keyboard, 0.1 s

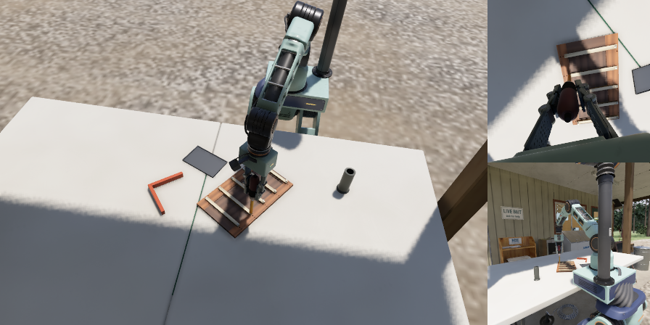R 75 887 670, -1 100 -3, -78 1 62, 30. Base. Camera 1035, 4 75 66, 100 -5 0

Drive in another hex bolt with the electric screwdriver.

> x29
